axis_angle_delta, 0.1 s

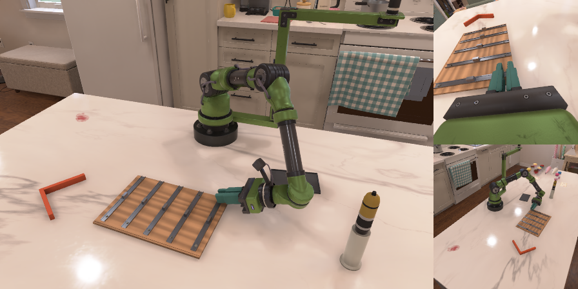R 353 141 30, -4 -94 -33, -100 5 -1, 10. Camera 988 351 632, -79 -28 -54, -33 95 -1

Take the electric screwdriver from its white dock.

position: 0.0 0.0 0.4; gripper: 2.1
